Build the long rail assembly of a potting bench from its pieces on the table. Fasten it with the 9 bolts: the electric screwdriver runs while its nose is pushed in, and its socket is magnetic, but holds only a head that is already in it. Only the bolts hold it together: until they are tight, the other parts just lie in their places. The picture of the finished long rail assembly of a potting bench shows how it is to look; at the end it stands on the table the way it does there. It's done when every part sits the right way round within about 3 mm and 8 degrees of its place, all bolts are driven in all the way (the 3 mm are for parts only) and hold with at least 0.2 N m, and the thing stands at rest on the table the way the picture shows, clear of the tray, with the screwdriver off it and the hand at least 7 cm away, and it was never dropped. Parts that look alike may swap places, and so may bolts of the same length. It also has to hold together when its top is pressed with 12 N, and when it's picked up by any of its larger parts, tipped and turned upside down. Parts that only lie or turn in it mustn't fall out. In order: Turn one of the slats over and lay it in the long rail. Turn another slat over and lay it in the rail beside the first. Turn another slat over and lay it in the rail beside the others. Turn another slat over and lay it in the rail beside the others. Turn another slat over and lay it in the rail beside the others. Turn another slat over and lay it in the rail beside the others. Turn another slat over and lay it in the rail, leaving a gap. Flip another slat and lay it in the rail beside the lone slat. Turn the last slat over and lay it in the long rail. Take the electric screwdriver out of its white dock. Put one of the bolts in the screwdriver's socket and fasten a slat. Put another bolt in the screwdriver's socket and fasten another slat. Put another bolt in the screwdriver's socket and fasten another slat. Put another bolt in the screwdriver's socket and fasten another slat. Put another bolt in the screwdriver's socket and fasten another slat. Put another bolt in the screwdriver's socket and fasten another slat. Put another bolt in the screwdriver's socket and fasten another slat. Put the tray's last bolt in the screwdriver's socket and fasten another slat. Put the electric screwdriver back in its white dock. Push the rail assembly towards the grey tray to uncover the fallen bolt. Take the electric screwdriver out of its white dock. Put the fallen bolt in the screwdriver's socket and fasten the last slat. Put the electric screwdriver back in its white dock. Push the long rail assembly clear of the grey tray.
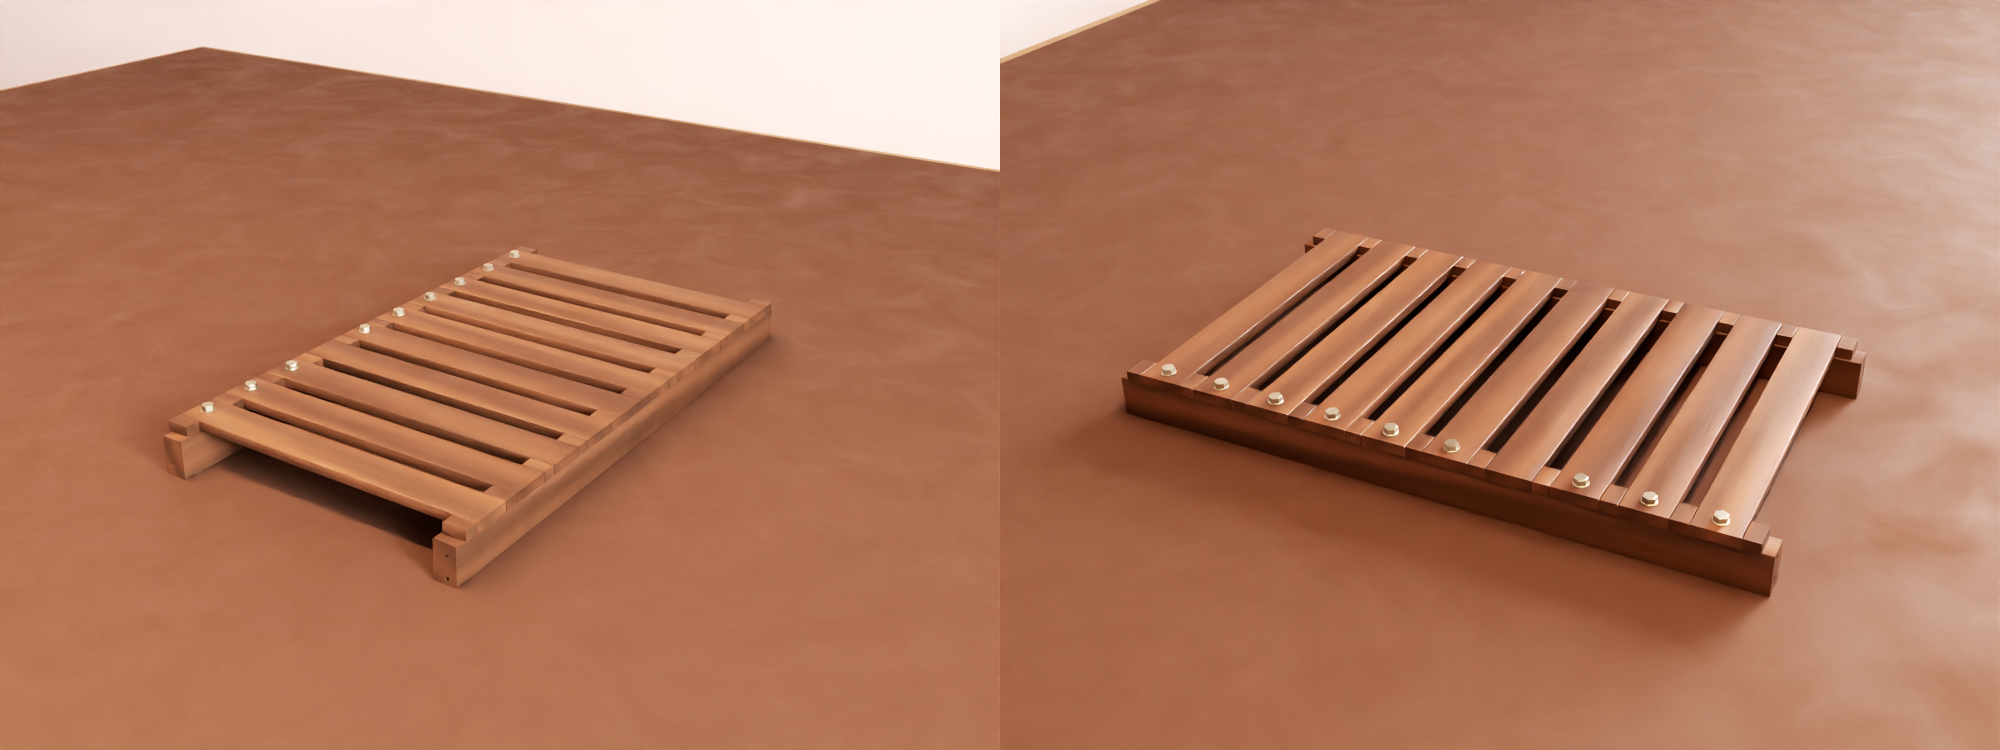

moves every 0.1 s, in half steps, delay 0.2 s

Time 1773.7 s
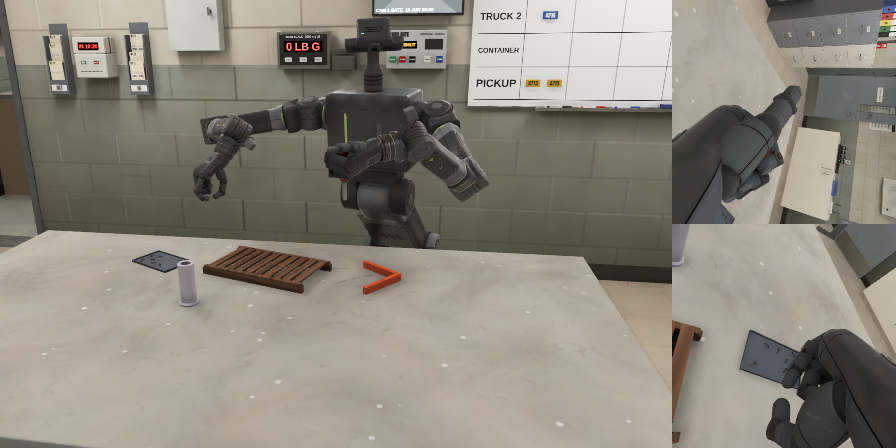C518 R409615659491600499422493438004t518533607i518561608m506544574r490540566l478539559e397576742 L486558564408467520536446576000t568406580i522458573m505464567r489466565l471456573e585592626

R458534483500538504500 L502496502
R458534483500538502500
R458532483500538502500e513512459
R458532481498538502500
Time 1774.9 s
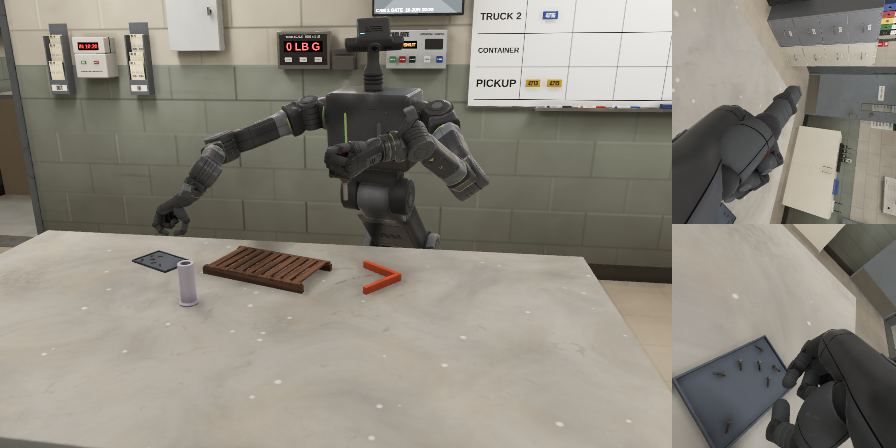C518 R385638643491599506402490517004t518533607i518561608m506544574r490540566l478539559e407587716 L486558563408468521536446576000t568406580i522458573m505464567r489466565l471456573e585592626

R473518487500526502500 L502498502
R485508494498516502500
R494502499
hold
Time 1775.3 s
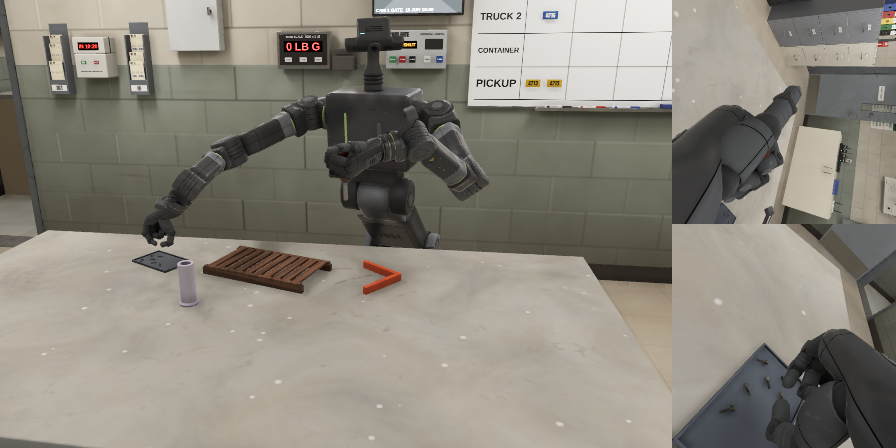C518 R377644638492599508409490540004t518533607i518561608m506544574r490540566l478539559e415588704 L486558563408468521536446576000t568406580i522458573m505464567r489466565l471456573e585592626

hold
hold
hold
hold
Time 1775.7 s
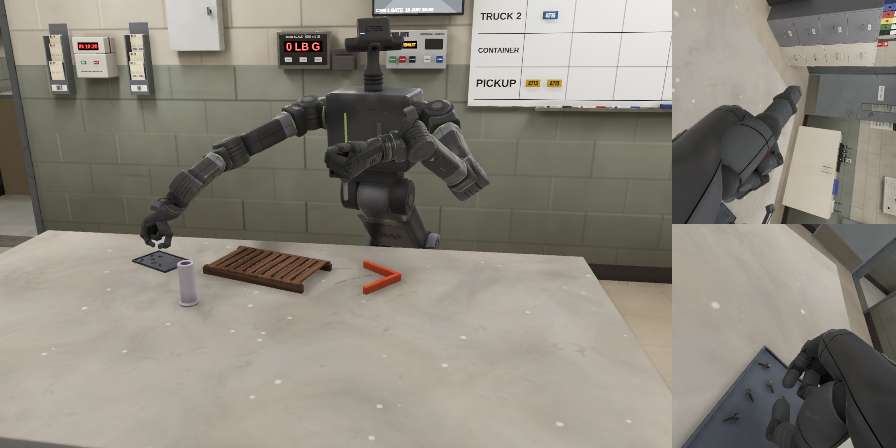C518 R376645638492599508410490543004t518533607i518561608m506544574r490540566l478539559e416588702 L486558563408468521536446576000t568406580i522458573m505464567r489466565l471456573e585592626

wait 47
R495504507500504502500
R486514513500510502500
R480530516500514500500
R476542517500518500500
R482540514500514502500
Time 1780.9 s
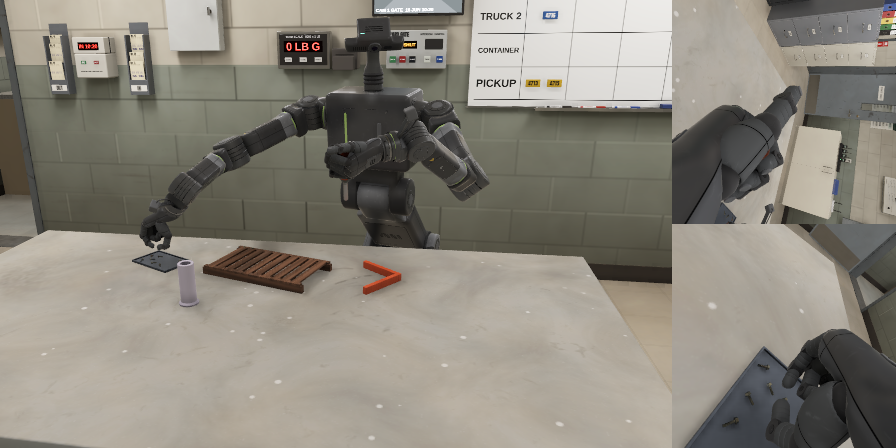C518 R375646638492599508412489545004t518533607i518561608m506544574r490540566l478539559e417588702 L486558563408468521536446576000t568406580i522458573m505464567r489466565l471456573e585592626

R493528509
R499514506
hold
hold
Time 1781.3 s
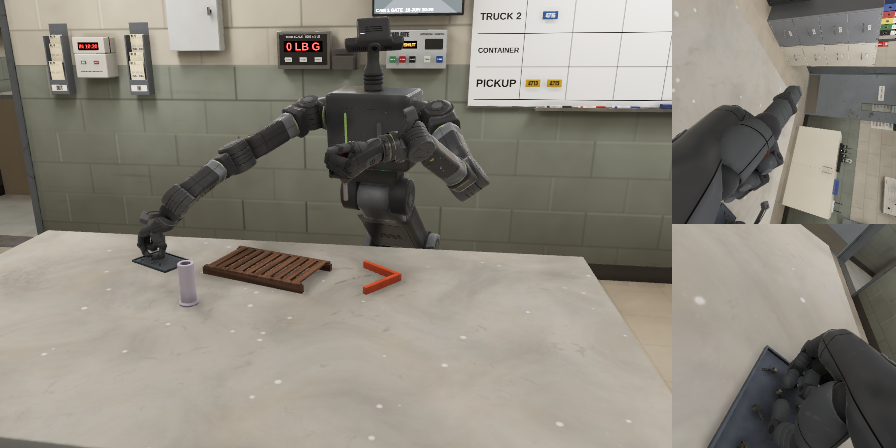C518 R371654640492599509416489553004t518533607i518561608m506544574r490540566l478539559e422590697 L486558563408468521536446576000t568406580i522458573m505464567r489466565l471456573e585592626

R502498502500502500500
hold
hold
hold
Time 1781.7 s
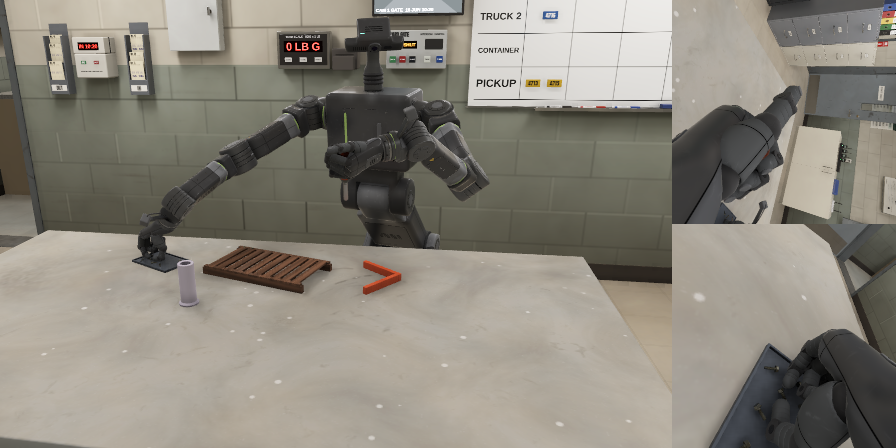C518 R371655640492599509417488554004t518533607i518561608m506544574r490540566l478539559e422590696 L486558563408468521536446576000t568406580i522458573m505464567r489466565l471456573e585592626

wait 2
R502498504
R502500504
R502502504
Rt500501500
Rt500502500i501498500
Rt500505500i501495500
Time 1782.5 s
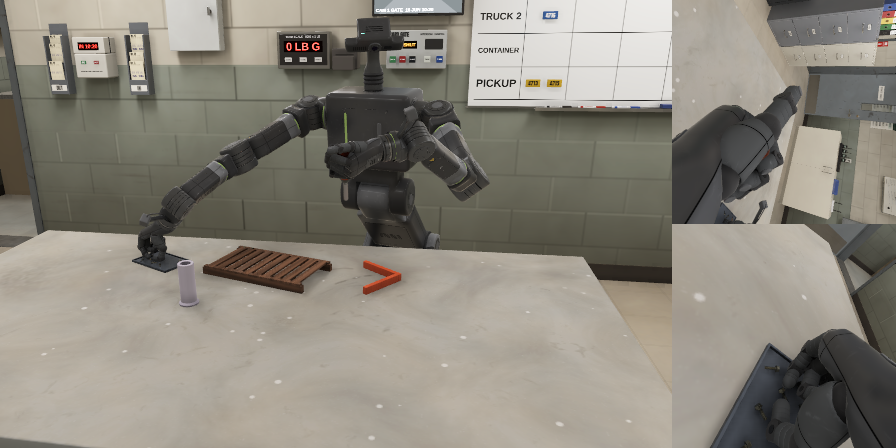C518 R371655640492599509417488554004t518533606i518561608m506544574r490540566l478539559e423590695 L486558563408468521536446576000t568406580i522458573m505464567r489466565l471456573e585592626

hold
Ri500495500
Ri500495500
Ri500495500
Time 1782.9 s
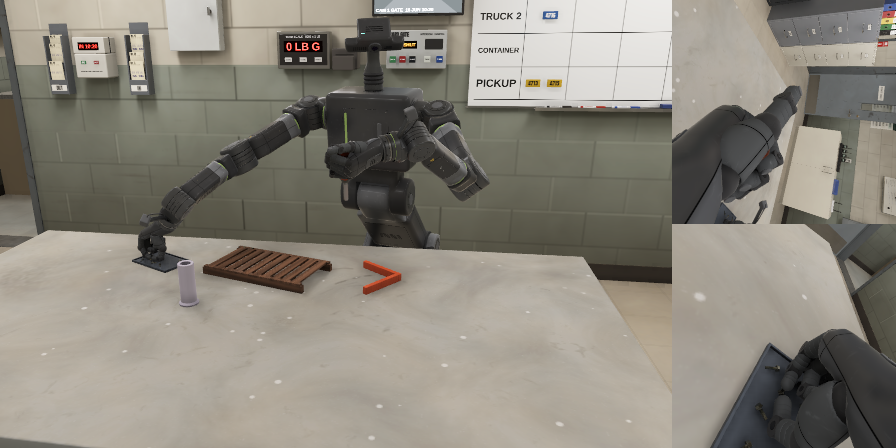C518 R370656640492599509417488554000t518537606i519557608m506544574r490540566l478539559e423590695 L486558563408468521536446576000t568406580i522458573m505464567r489466565l471456573e585592626

Rt500498499i500499499
R502502502t500503498i501496498m500500497r500500498l501500498
Rt500504498i501496498r500500497
Rm500500497l501500497
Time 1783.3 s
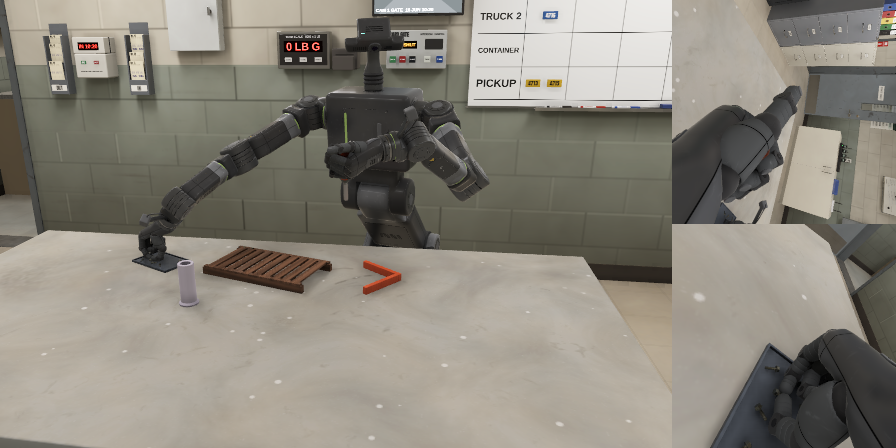C518 R370656640492599509417488554000t518538606i519552607m506544574r490540566l478539559e423590695 L486558563408468521536446576000t568406580i522458573m505464567r489466565l471456573e585592626

Rm500500497r500500497
Rm500500497r500500497l501500498e508518501
Rm500500497l500500498
Rm500500497r500500497l500500498
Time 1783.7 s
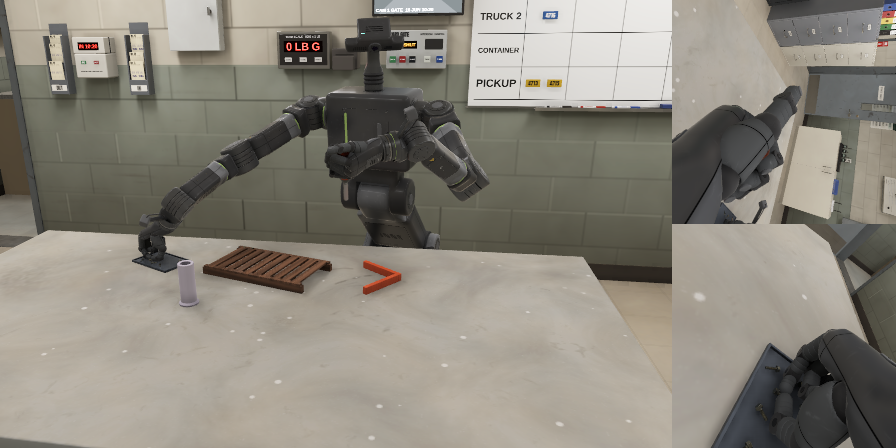C518 R370656640492599509417488554000t518538605i520552607m506544570r490540563l479540556e424590695 L486558563408468521536446576000t568406580i522458573m505464567r489466565l471456573e585592626

Rt500503500m500500497l500500498
Rr500501498l500501498
Rm500501499
R502500504t501502499r500502499
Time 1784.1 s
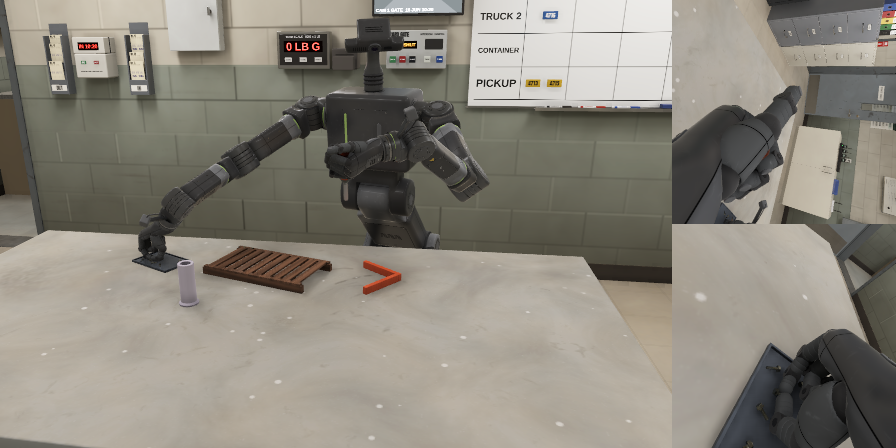C518 R370656640492599509417488554000t517539605i520552607m506544566r490540559l479540554e424592695 L486558563408468521536446576000t568406580i522458573m505464567r489466565l471456573e585592625

R502498504
R502496504
R502494504
R502488504
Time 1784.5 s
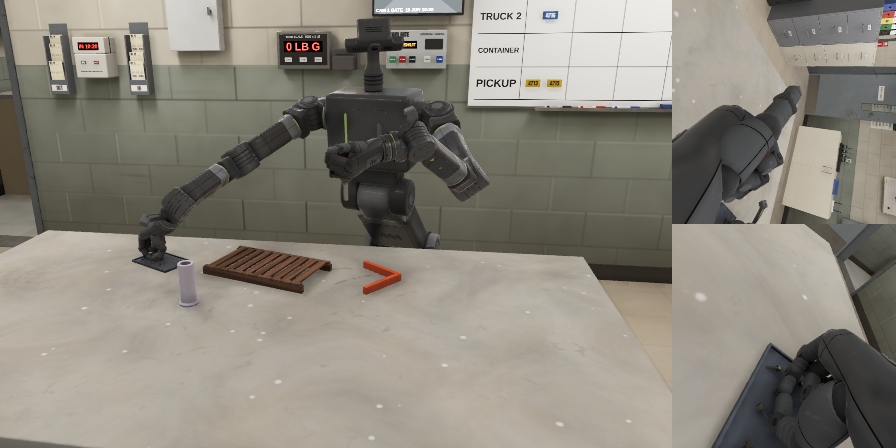C518 R371656640492599509417488554000t518539605i520552607m506545565r490542558l478541552e424592695 L486558563408468521536446576000t568406580i522458573m505464567r489466565l471456573e585592625

R504480504
R514478502496498498500t500504499i500496498
R531482496491494493500m500500499r500501499l500501499
R555484492486490486500m500500498
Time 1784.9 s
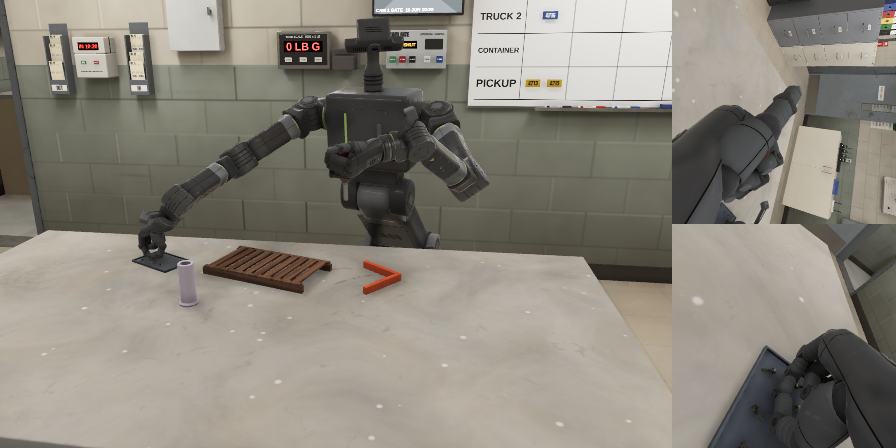C518 R371653640492599509416489554000t518539605i520551607m506545565r490542558l478541552e423592697 L486558563408468521536446576000t568406580i522458573m505464567r489466565l471456573e585592625

R576480487480488480500r500501498
R586476484477486477500
R591474482475484475500m500500499
R589474482475484475500e490516535
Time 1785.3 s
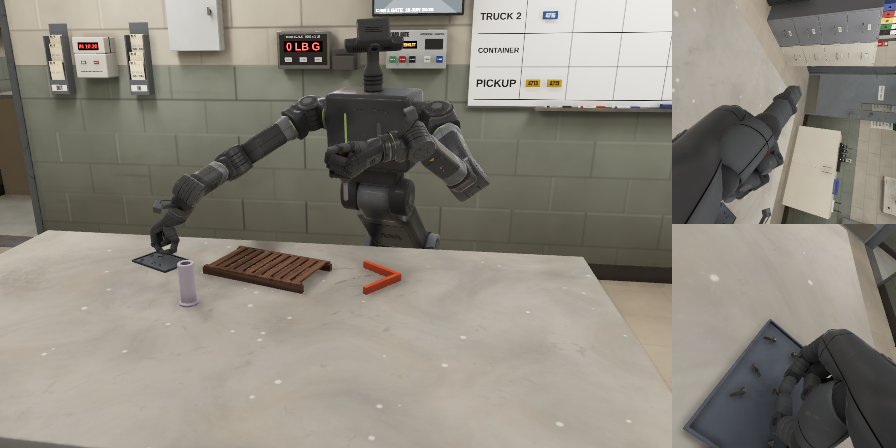C518 R384649638502600497412504548000t518539606i519551608m506545564r490543556l478542551e417597706 L486558563408468521536446576000t568406580i522458573m505464567r489466565l471456573e585592625

R589472480473484475500
R587472478473484475500
R587476480475484475500
R589476482475484475500
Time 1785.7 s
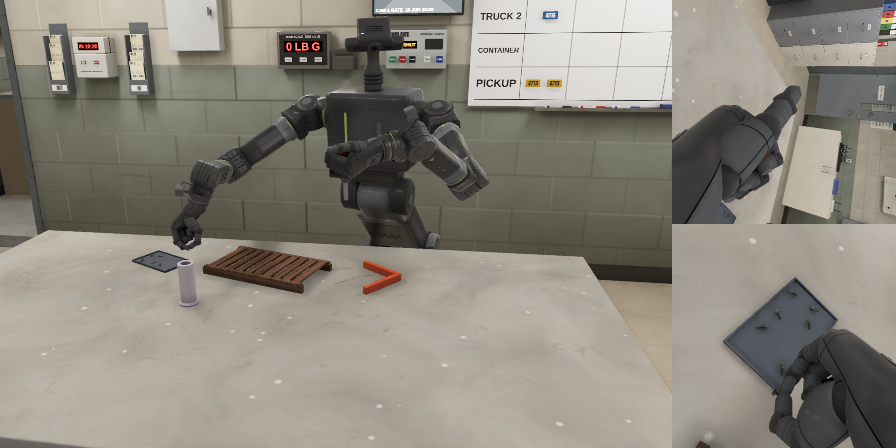C518 R403642634520596480410526535000t518539606i519551608m506545563r490543556l478542551e414601715 L486558563408468521536446576000t568406580i522458573m505464567r489466565l471456573e585592626

R590474484475484475500
R591474482475484475500e506520515
R589474480475484475500
R587476478475484475500
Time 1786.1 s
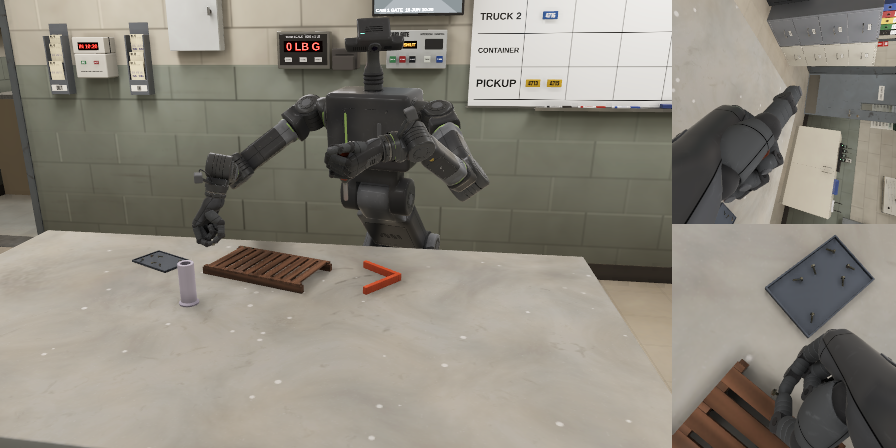C518 R422636630539586467413547518000t518539606i519551608m506545563r490543556l478542551e415606719 L486558563408468521536446576000t568406580i522458573m505464567r489466565l471456573e585592626

R589476476473482475500
R589476478475484477500
R589476478475484477500
R587480478475484477500
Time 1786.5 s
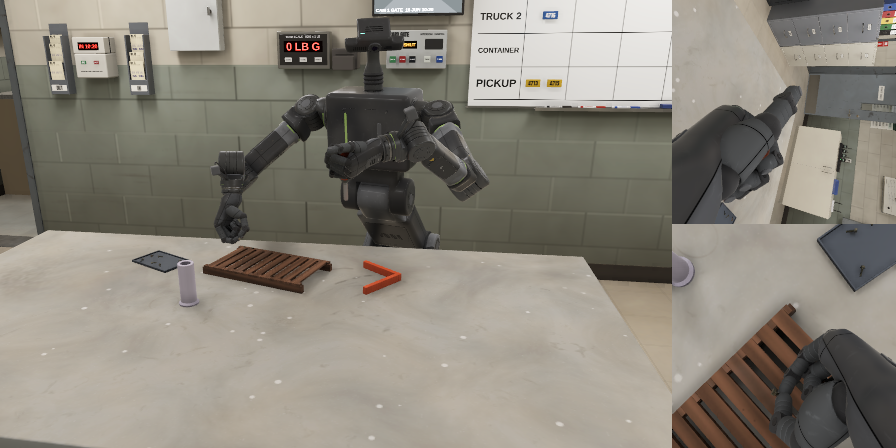C518 R440630626558570458422563498000t518539606i519551608m506545563r490543556l478542551e418611721 L486558563408468521536446576000t568406580i522458573m505464567r489466565l471456573e585592626

R589482478473484475500
R589482478475484477500e529528497
R591480478475484475500
R591478478475484475500
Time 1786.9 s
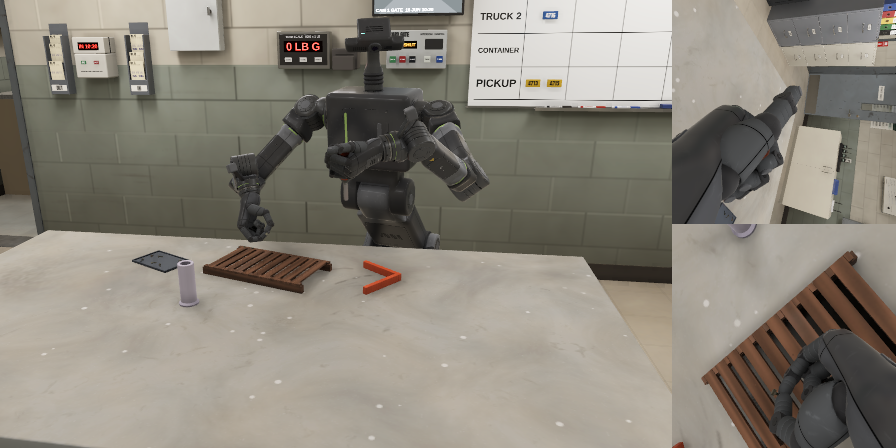C518 R458626622573551454435573477000t518539606i519551608m506545563r490543556l478542551e424618721 L486558563408468521536446576000t568406580i522458573m505464567r489466565l471456573e585592626

R589476480475484477500
R587476480475486477500
R591476478473486477500
R591478476473484477500
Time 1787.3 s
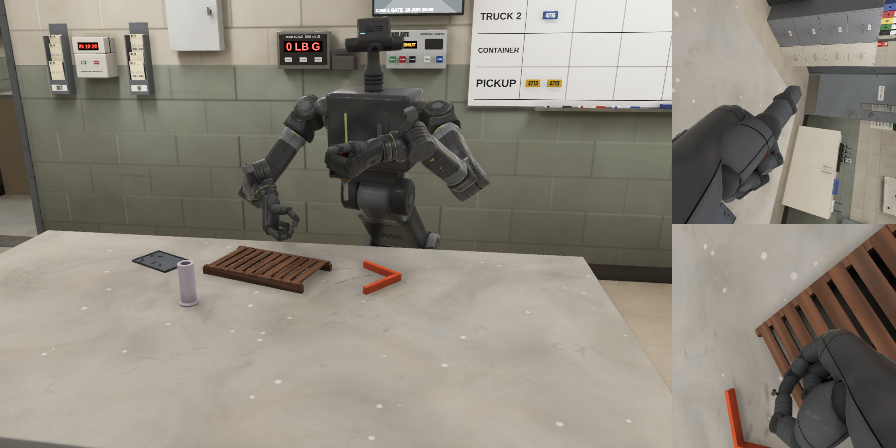C518 R477620619585529457452577457000t518539606i519551608m506545563r490543556l478542551e431624719 L486558563408468521536446576000t568406580i522458573m505464567r489466565l471456573e585592626

R593480477475484477500
R589480478477486477500e535508480
R589478478475486477500e511492477
R571478482478488479500e499484476
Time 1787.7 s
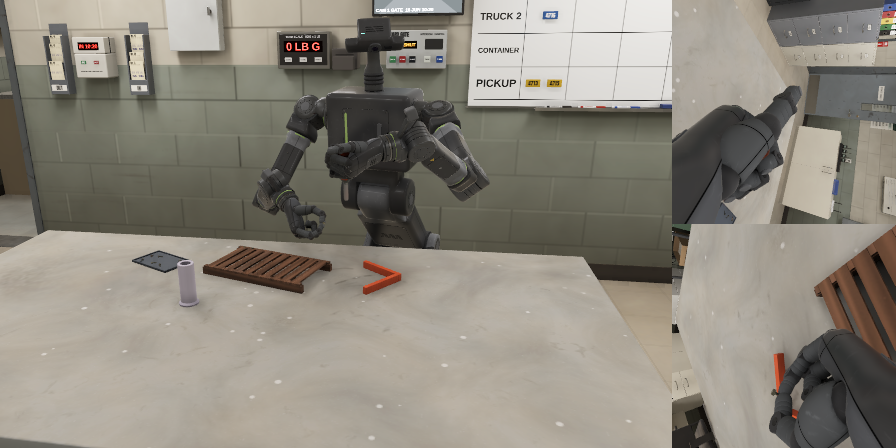C518 R496616614593506463471574439000t518539606i519551608m506545563r490543556l478542551e443629716 L486558563408468521536446576000t568406580i522458573m505464567r489466565l471456573e585592626

R552484488484490484500e499486478 L498496504
R529490495491494491500
R510494499
hold
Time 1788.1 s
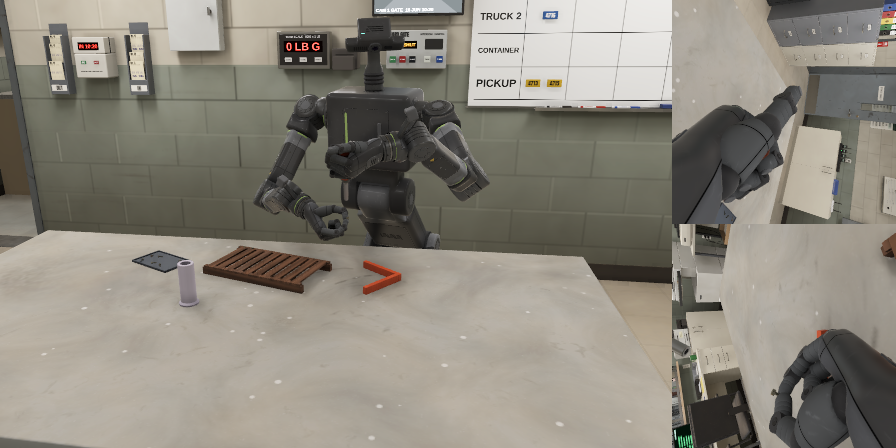C518 R509612611595489471486567427000t518539606i519551608m506545563r490543556l478542551e444627711 L486558563408468521536446576000t568406580i522458573m505464567r489466565l471456573e585592626

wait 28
Ri501495497
hold
hold
hold
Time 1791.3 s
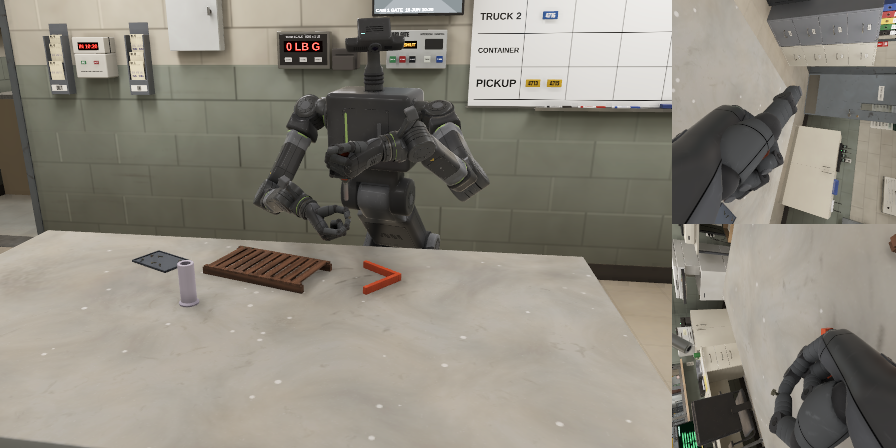C518 R509612611595489472486567427000t518539606i519551608m506545563r490543556l478542551e444627711 L486558563408468521536446576000t568406580i522458573m505464567r489466565l471456573e585592626

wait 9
R500498504500502502500 L499502510500500498500
R500498502 L496512520499498494500
R500498502502504504500 L492526531497498490500
R502496502501508506500 L489536541493498487500
R502496504501510510500e492496501 L488540547494498485500
R502498504501510510500 L488540547494498485500
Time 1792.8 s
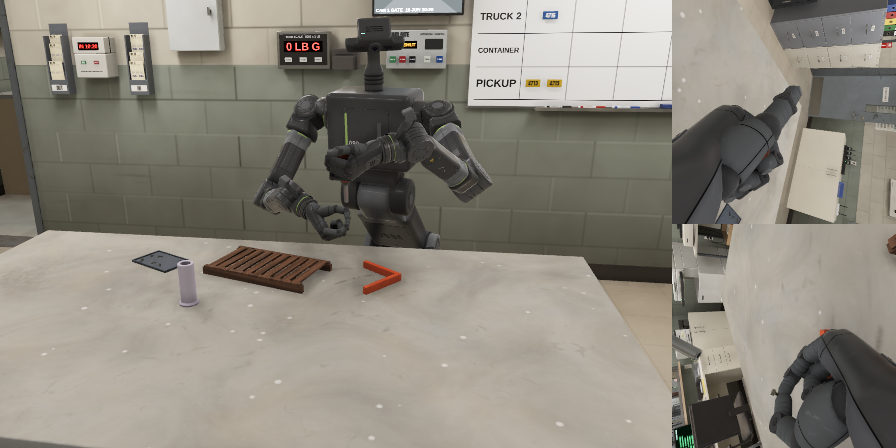C518 R509612611595491470484567428000t518539606i519551608m506545563r490543556l478542551e444627711 L486561566406471520533446577000t568406580i522458573m505464567r489466565l471456573e587593626

R500496504501508508500 L491534541496498485500
R500498502502506504500 L494526534495498487500
R500496502500504502500 L495512522
R500498502 L497506512
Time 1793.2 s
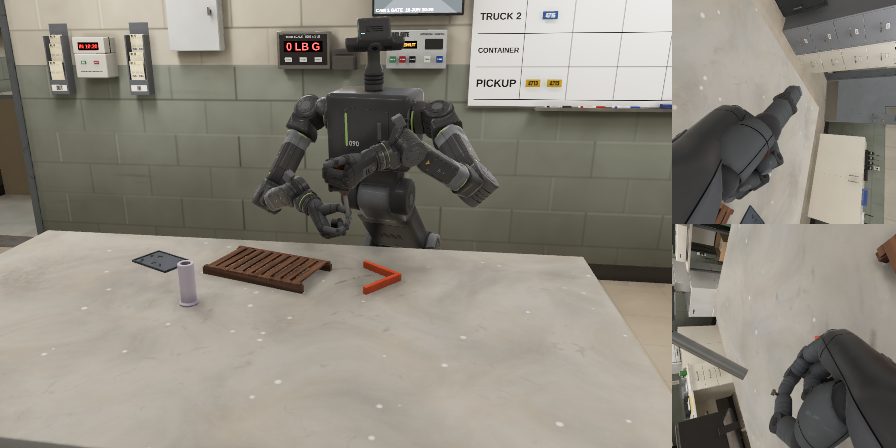C518 R510613611593497464475566430000t518539606i519551608m506545563r490543556l478542551e443627711 L483571575404481519526446580000t568406580i522458573m505464567r489466565l471456573e592597629

hold
hold
hold
L500494504500500498500
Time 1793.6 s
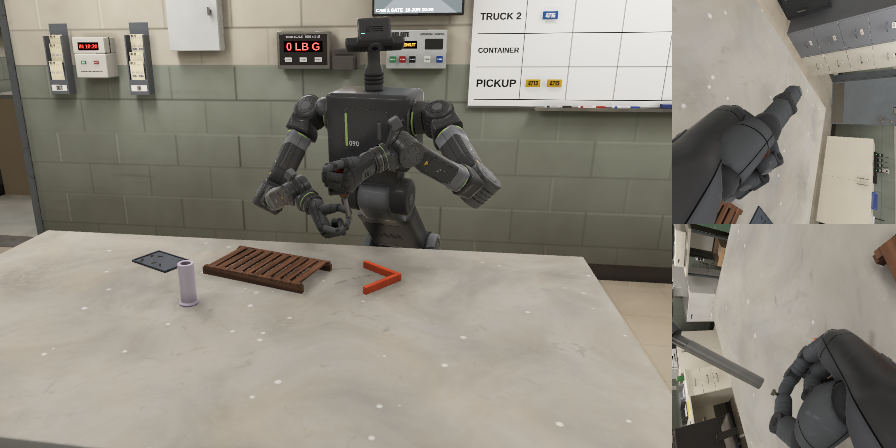C518 R510613611592498462473566430000t518539606i519551608m506545563r490543556l478542551e444627711 L483574577403484519525446581000t568406580i522458573m505464567r489466565l471456573e593598629

hold
hold
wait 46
R498496502500504500500
R498494502498506498500
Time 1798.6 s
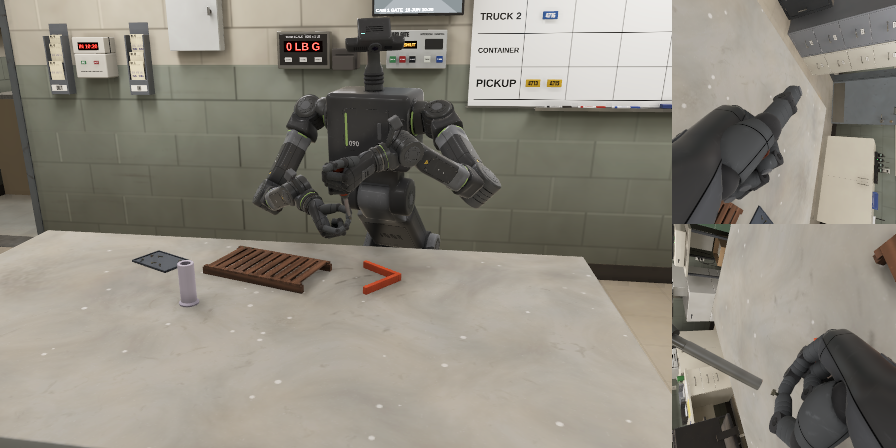C518 R510613611592498462473566430000t518539606i519551608m506545563r490543556l478542551e444627711 L483573577403484519525446581000t568406580i522458573m505464567r489466565l471456573e593598629

R500492500496506498500
R500492500494508497500
R498492500495508495500
R498494500496506496500
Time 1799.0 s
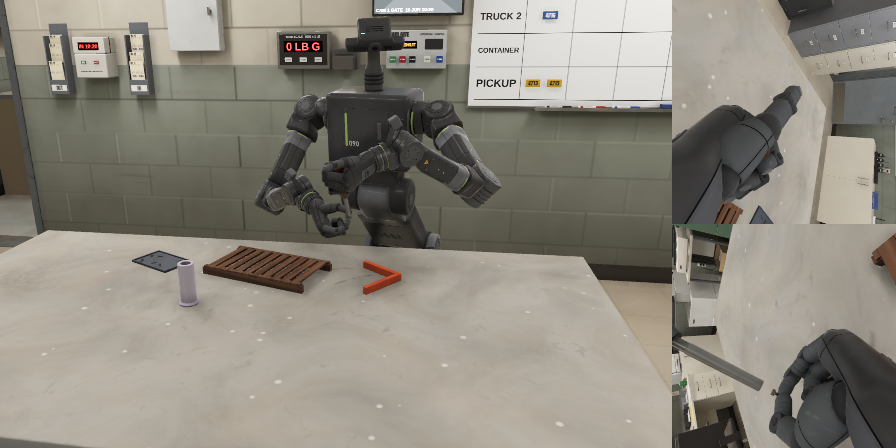C518 R510612610591497459471566430000t518539606i519551608m506545563r490543556l478542551e445628712 L483573577403484519525446581000t568406580i522458573m505464567r489466565l471456573e593598629

R498494500
R498492498
R496492498
R498492498
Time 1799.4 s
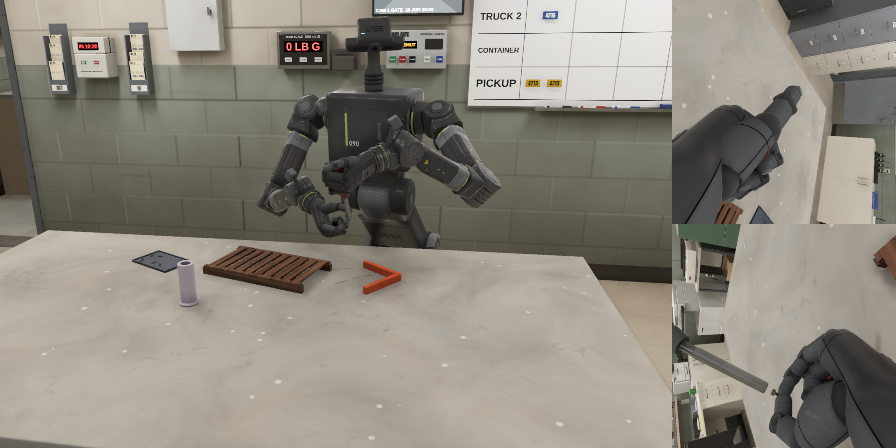C518 R510611610589494456470565430000t518539606i519551608m506545563r490543556l478542551e447629713 L483573577403484519525446581000t568406580i522458573m505464567r489466565l471456573e593598629

R500494500
R500494500
hold
R498496500
